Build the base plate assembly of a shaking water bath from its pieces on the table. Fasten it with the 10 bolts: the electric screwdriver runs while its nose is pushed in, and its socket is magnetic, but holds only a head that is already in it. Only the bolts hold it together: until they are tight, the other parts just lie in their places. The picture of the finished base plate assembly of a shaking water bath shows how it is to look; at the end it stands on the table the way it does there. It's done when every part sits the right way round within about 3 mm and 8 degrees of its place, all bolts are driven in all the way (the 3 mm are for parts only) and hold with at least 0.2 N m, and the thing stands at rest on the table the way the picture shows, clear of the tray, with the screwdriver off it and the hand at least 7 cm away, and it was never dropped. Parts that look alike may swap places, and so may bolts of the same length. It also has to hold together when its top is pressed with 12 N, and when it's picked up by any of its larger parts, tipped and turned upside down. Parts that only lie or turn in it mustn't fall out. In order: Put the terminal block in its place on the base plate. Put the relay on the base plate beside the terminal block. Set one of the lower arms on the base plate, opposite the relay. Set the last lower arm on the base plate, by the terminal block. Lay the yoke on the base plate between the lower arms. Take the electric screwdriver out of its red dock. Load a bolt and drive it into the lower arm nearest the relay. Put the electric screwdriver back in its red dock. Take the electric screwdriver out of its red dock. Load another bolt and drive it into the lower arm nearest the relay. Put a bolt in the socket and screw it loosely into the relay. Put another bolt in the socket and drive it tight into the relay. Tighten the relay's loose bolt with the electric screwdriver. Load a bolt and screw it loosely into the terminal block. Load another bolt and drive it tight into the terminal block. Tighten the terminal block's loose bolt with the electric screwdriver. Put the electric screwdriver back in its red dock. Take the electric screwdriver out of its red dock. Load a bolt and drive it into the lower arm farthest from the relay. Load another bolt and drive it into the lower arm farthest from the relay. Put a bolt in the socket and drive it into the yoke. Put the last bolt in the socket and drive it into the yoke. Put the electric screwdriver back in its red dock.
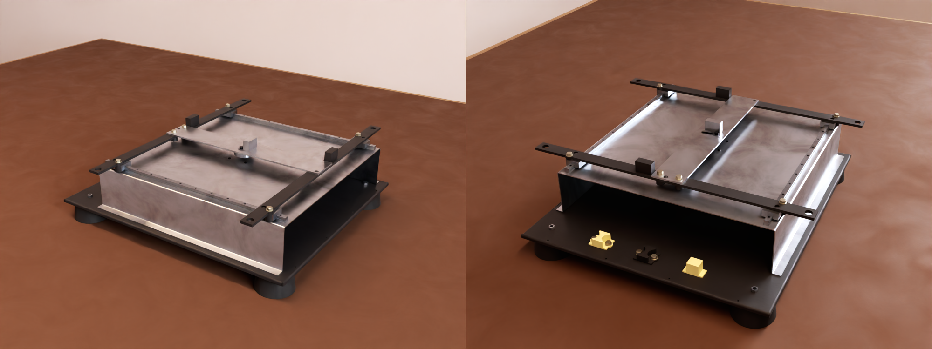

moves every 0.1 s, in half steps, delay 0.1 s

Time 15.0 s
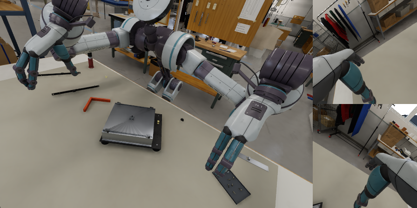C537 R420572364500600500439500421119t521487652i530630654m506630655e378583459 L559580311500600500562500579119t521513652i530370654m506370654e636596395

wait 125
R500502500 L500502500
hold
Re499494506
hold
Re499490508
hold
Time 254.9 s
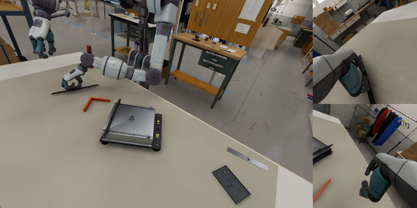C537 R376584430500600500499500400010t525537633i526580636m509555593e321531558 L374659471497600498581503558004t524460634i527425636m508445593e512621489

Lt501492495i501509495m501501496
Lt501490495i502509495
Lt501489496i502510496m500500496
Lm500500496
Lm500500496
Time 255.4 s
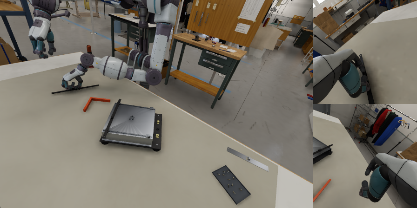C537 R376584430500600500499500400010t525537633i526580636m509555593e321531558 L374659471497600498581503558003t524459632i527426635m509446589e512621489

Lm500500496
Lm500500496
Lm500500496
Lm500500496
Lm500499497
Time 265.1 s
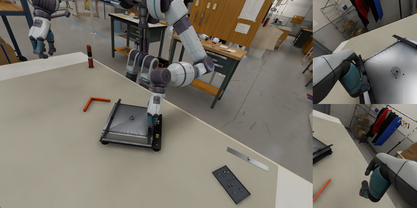C537 R376583429500600499499499400010t525537633i526580636m509555593e321530558 L512639388499600496499504600004t525459633i527427635m509444579e597592496

Lt500491497
hold
hold
hold
hold
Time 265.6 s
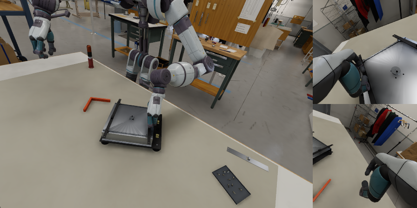C537 R376584430500600500499500400010t525537633i526580636m509555593e321530558 L512639388500600496499504600004t525459633i527427635m509444579e597592496

L500502500
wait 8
L500502500500502500500
L500502500500506500500
L501502502500506500500
L501502502500506500500
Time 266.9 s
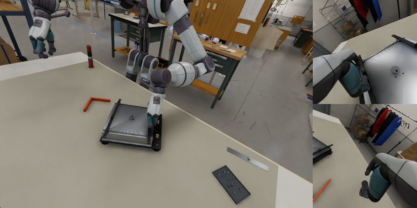C537 R376584430500600500499500400010t525537633i526580636m509555593e321530558 L512640388499600496501504600004t525459633i527427635m509444579e598592496

L500502500500506500500
L500502500500506500500
L501502502500506500500
L501502502500506500500
L500502500500506500500
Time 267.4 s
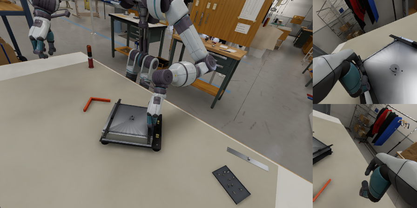C537 R376584430500600500499500400010t525537633i526580636m509555593e321530558 L512640388499600496506504600004t525459633i527427635m509444579e600590496

L500502500
hold
hold
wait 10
L500502500500502500500
L500502500500504500500
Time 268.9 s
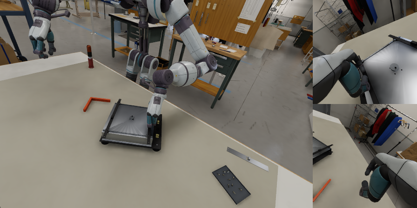C537 R376584430500600500499500400010t525537633i526580636m509555593e321530558 L512639388499600496508504600004t525459633i527427635m509444579e600589496

L500502500500506500500
hold
L500502500500504500500
L500502500500506500500
L500502500500506500500
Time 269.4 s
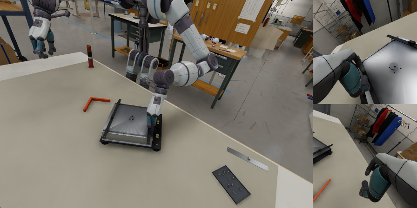C537 R376584430500600500499500400010t525537633i526580636m509555593e321530558 L512639388499600496512504599004t525459633i527427635m509444579e602587495

L500502500500506500500
hold
L498502501500504500500
L498502501500504500500
hold
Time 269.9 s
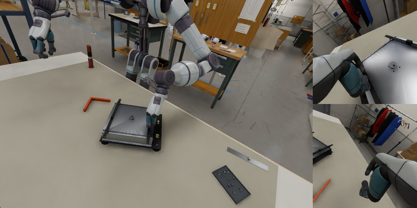C537 R376584430500600500499500400010t525537633i526580636m509555593e321530558 L512639388499600496516504599004t526459633i527427635m509444579e603586494

hold
hold
Li502511494
Lt499491496
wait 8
L503502500500504500500
L503502500500506500500
L503502500497506500500t498491496
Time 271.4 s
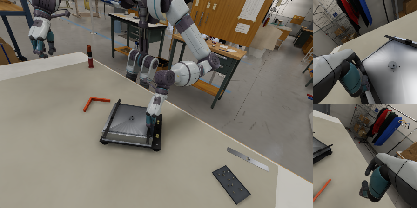C537 R376584430500600500499500400010t525537633i526580636m509555593e321530558 L512640388499600497517503598004t526459633i527427635m509444579e603585494

L503502500497506500500
L506502501500506500500
L506502501500506500500
hold
Lt498491497
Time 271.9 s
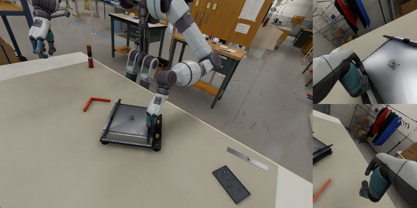C537 R376584430500600500499500400010t525537633i526580636m509555593e321530558 L513640388499600496522504598004t526459633i527426635m509444579e605583494

L502502499500502500500
hold
hold
hold
Lt497491496
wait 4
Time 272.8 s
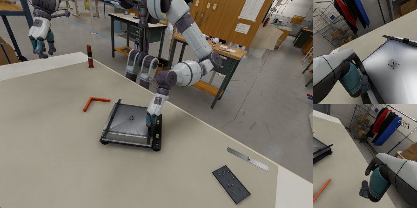C537 R376584430500600500499500400010t525537633i526580636m509555593e321530558 L513640388499600496522504597004t526460633i527427635m509444579e606583494

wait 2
L500502500500504500500
L500502500500506500500
L502502499500506500500
L502502499500506500500
L500502500500506500500
L500502500500506500500
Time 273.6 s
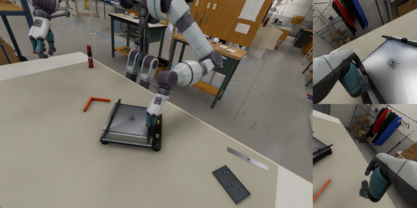C537 R376584430500600500499500400010t525537633i526580636m509555593e321530558 L513640388499600496526504597004t526460633i527427635m509444579e607581493

L502502499500506500500e509484492
L502502499500506500500
hold
hold
hold
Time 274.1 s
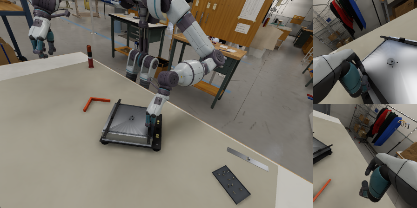C537 R376584430500600500499500400010t525537633i526580636m509555593e321530558 L513639388499600496529504596004t526460633i527426635m509444579e608579492

hold
Lt496491497
Lt497492497i502509495
L500504500t499497499i501504498
Lt501500500i500500501
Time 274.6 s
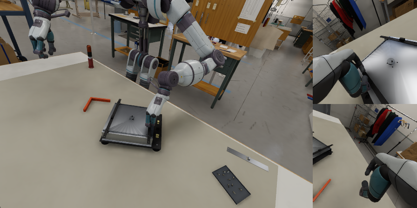C537 R376584430500600500499500400010t525537633i526580636m509555593e321530558 L513639388499600496529504596004t526460633i527426635m509444579e608579492

Lt500501500i500499500
hold
Lt499501500i500499500
Lt499503500i499498500
Lt499504500i499497500
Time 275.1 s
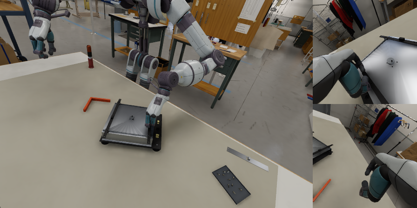C537 R376584430500600500499500400010t525537633i526580636m509555593e321530558 L513640388499600496530504595007t526462633i527424635m509444579e608579492

hold
Lt500503500i500498500
Lm500500501
hold
Lt500499500
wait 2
Lt500499500i500499500m500501505
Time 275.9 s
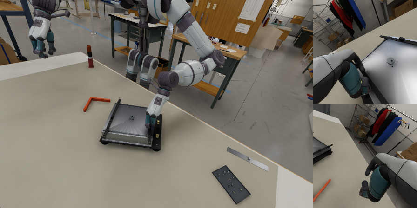C537 R376584430500600500499500400010t525537633i526580636m509555593e321530558 L513640388499600496530504595012t526465633i526421635m509444580e608579492

Lt499499500m500500507
Lm500500507
L500498500m500500507
L501490502m500501506
L503480500m500501505
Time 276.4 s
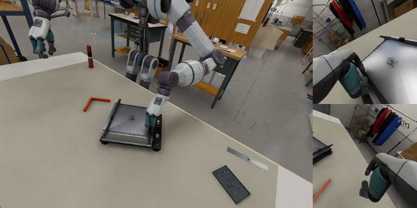C537 R376584430500600500499500400010t525537633i526580636m509555593e321530558 L513640388499600496530504595011t525464633i526420635m509445589e608578492

L506468501
L510458502
L518454503
L524456504
L521466504
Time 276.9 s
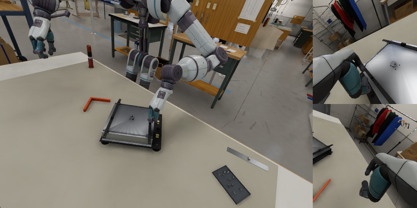C537 R376584430500600500499500400010t525537633i526580636m509555593e321530558 L516629389499600496530504595010t525464633i526420635m509445593e611574492

L515478503500502500500
L508488501
hold
hold
hold
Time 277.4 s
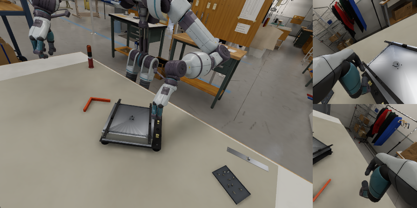C537 R376584430500600500499500400010t525537633i526580636m509555593e321530558 L519625389498600496530504595010t525464633i526420635m509445593e614570493

hold
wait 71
L500502500500498500500
L494508499500492500500
L489516499500486500500e483524495
L483524498500478500500
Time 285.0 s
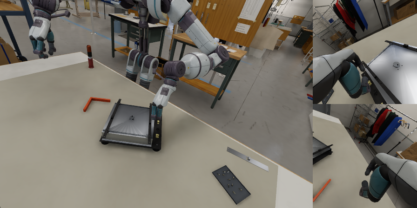C537 R376584430500600500499500400010t525537633i526580636m509555593e321530558 L518626389498600496526504596010t525464633i526420635m509445593e613572494

L479532499500470500500
L478530498500468500500
L480536501500472497500
L487534500499482498500
L494528499
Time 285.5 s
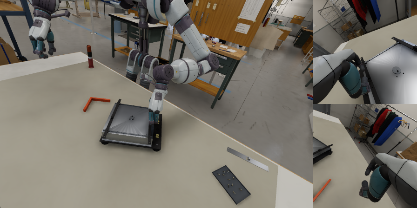C537 R376584430500600500499500400010t525537633i526580636m509555593e321531558 L513635389500600496501504600010t525464633i526420635m509445593e602586494

L497520500
L500514500
L503510500
L501508502
L500506500
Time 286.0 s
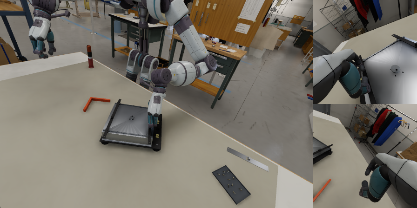C537 R376584430500600500499500400010t525537633i526580636m509555593e321531558 L513639389500600496500504600010t525464633i526420635m509445593e600590495

L502504499
Lt499500500
hold
L500502500t499500501
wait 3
L500500500
hold
L500500500
hold
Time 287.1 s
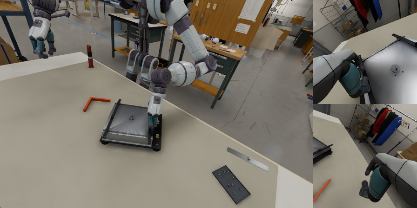C537 R376584430500600500499500400010t525537633i526580636m509555593e321531558 L513640389500600496500504600010t524463633i526420635m509445593e600590495

L500500500
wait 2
Lt500498500i500502500
Lt500496500i500504501
Lt500496500
Lt500496500i500505500
Lt500502500i501506500
Lt500499498i500503498
Lt501494496i501506496m500500496
L500500500t501488494i502508494
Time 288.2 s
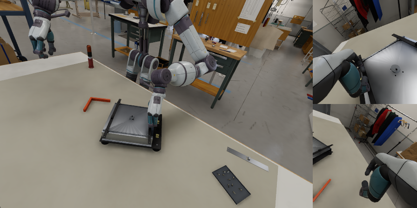C537 R376584430500600500499500400010t525537633i526580636m509555593e321531558 L513640389500600496500504600005t524461634i527426636m509445593e600590495

Lt501489496m500500496
Lt501489496i502509496m500500496
Lm500500496
Lm500500496
Li501510496m500500496
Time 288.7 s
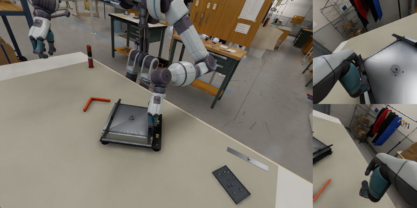C537 R376584430500600500499500400010t525537633i526580636m509555593e321531558 L513640389500600496500504600003t525459632i527426635m509445587e600590495

Lm500500496
Lm500500496
Li502510495m500500497
Lm500499497
hold
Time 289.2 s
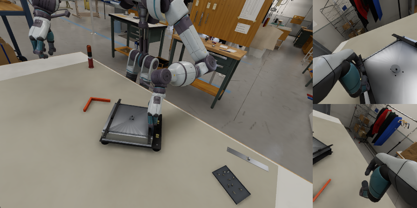C537 R376584430500600500499500400010t525537633i526580636m509555593e321531558 L513640389500600496500504600003t524459633i527426635m509445580e600590495

L500494500
L500486500
L500482500
L499484498502504499500e508484488
L499488498502506499500
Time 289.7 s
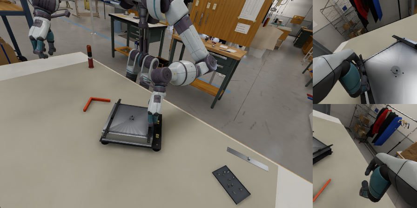C537 R376584430500600500499500400010t525537633i526580636m509555593e321531558 L513637389500600496500504600003t524459633i527426635m509444578e600589495

L497490497500508500500
hold
hold
L499496498
hold
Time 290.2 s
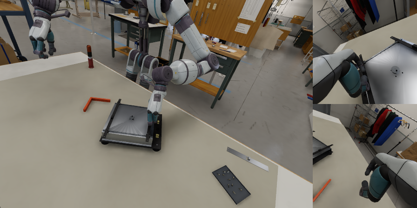C537 R376584429500600500499500400010t525537633i526580636m509555593e321530558 L512636388500600496505504600003t524459633i527426635m509444578e602586493

hold
Lt502490496
hold
hold
hold
hold
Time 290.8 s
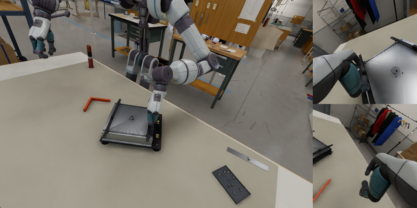C537 R376584430500600500499500400010t525537633i526580636m509555593e321530558 L512636388500600496505504600003t524459633i527426635m509444578e602586493

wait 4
L500504500500498500500
L501510502500496500500
L501514502500496500500
L500512500
L499510498
L499508498
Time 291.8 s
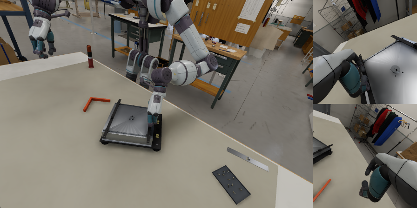C537 R376584430500600500499500400010t525537633i526580636m509555593e321530558 L513638388500600496502504600003t524459633i527426635m509444578e601588494

L500506500
L498504501
L500504503
hold
hold
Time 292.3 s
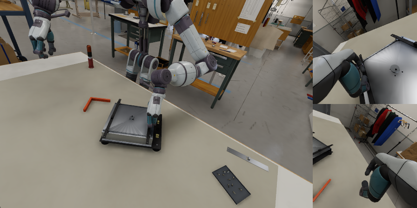C537 R376584430500600500499500400010t525537633i526580636m509555593e321530558 L512640388500600496502504600003t524459633i527426635m509444578e600589494

L500500500
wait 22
Lt502490496
hold
hold
hold
hold
hold
hold
hold
hold
hold
hold
hold
hold
hold
Lt501494498i501506497
Lt500499500i500501500
Lt500501500i500499500
hold
Lt500501500i500499500
L500502500t500501500
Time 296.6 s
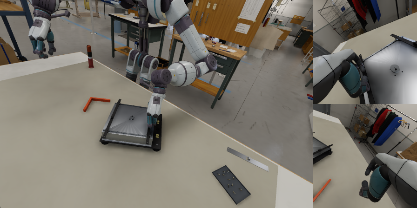C537 R376584430500600500499500400010t525537633i526580636m509555593e321530558 L512640388500600496502504600006t524461633i527424636m509444578e600589494

Lt500504500i499497500
Li499496499
Lt501504499i500497499
Lt500503500i500499500
Lt500503500
hold
hold
hold
Lt500500501
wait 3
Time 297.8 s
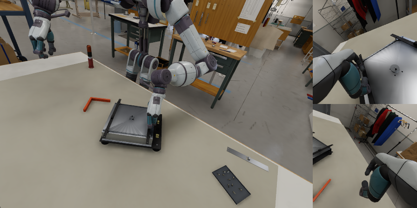C537 R376584430500600500499500400010t525537633i526580636m509555593e321530558 L512640388500600496502504600012t525465633i526421635m509444578e600589494

L500500500t500500501
L500492500
L501482502
L505466503t500499500m500501504e514484492
L509454505t500498500m500502508
L513452507m500501510
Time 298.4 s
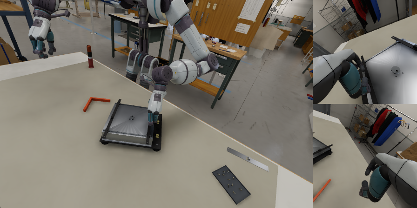C537 R376584430500600500499500400010t525537633i526580636m509555593e321530558 L513635389500600496502504600011t524465633i526421635m509445580e601587494

L516452507i500499500m500501509
L518466509m499500506
L515478506m499500504
L507488502
hold
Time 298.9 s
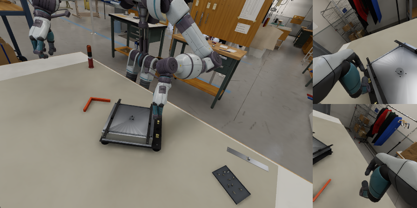C537 R376584430500600500499500400010t525537633i526580636m509555593e321531558 L517625391500600496502504600009t525463634i526420635m508446592e606583495

hold
hold
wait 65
B500501500
B499503500
B499505500
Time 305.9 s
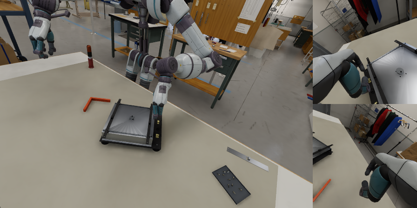C537 R376584430500600500499500400010t525537633i526580636m509555593e321531558 L517625391500600496502504600009t525463633i526420635m508446592e606582494

B498508500
B498510500
B497512500
B497514500
B497515500
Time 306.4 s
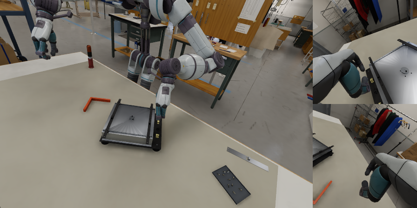C537 R379584428500600500499500400010t525537633i526580636m509555593e325531556 L521625389500600496502504600009t525463633i526420635m508446592e610582493

B496517500
B496519500
B495521500
B495523500
B495525500
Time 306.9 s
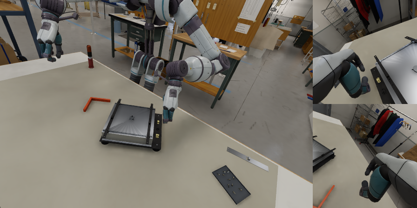C537 R389584423500600500499500400010t525537633i526580636m509555593e334531551 L530625385500600496502504600009t525463633i526420635m508446592e619582488

B494527500
B494528500
B493529500
B493531500
B493532500
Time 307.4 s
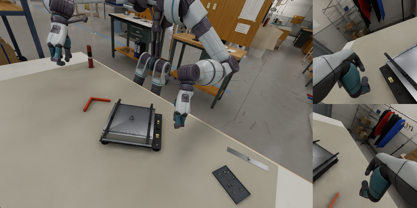C537 R403584417500600500499500400010t525537633i526580636m509555593e348531545 L544625378500600496502504600009t525463633i526420635m508446592e633582482

B493533500
B492535500
B492536500
B492536500
B492537500
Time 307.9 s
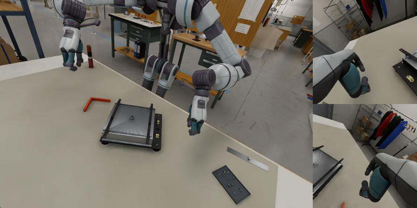C537 R420584409500600500499500400010t525537633i526580636m509555593e365531537 L561625370500600496502504600009t525463633i526420635m508446592e650582473

L500500500 B492538500
B491539500
B491540500
B491540500
B491540500
